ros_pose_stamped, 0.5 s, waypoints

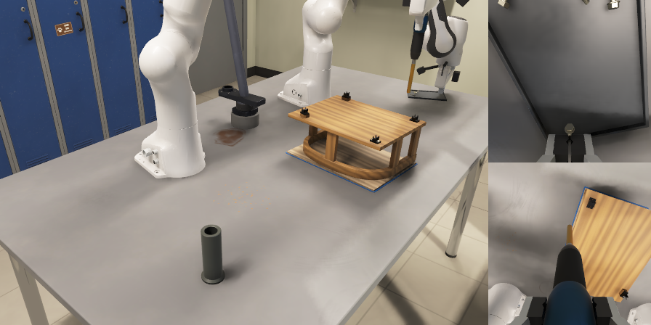R 507 139 389, 2 0 -100, 18 -98 0, 34. L 435 719 36, -1 -2 -100, -16 99 -2, 2. Camera 939 -1093 620, -58 67 -47, 76 65 0
right_pose: {position: {x: 0.5071, y: 0.1391, z: 0.3894}, orientation: {x: 0.996, y: 0.092, z: 0.012, w: 0.001}}
right_gripper: {position: 0.0343}
left_pose: {position: {x: 0.4350, y: 0.7188, z: 0.0360}, orientation: {x: 0.082, y: -0.997, z: 0.009, w: 0.003}}
left_gripper: {position: 0.0019}

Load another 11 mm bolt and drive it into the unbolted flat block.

right_pose: {position: {x: 0.5070, y: 0.1392, z: 0.3904}, orientation: {x: 0.996, y: 0.093, z: 0.012, w: 0.000}}
right_gripper: {position: 0.0003}
left_pose: {position: {x: 0.4620, y: 0.5236, z: 0.0885}, orientation: {x: 0.266, y: -0.933, z: 0.208, w: 0.125}}
left_gripper: {position: 0.0002}
